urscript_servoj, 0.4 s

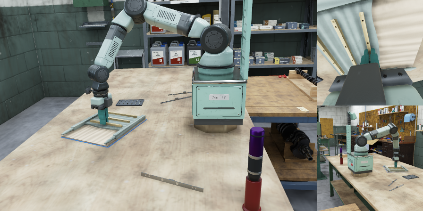R joints 13 65 30 95 -52 35 -113, 502 42 793, 0 0 -100, 35 94 0, 8. Camera 81 1213 1284, 13 -93 -33, -99 -12 -5
servoj([0.2274, 1.1287, 0.5277, 1.6594, -0.9079, 0.6162, -1.9645])
rq_move(234)

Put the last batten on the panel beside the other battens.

servoj([0.2228, 1.1398, 0.5235, 1.6496, -0.9103, 0.6133, -1.9638])
rq_move(242)
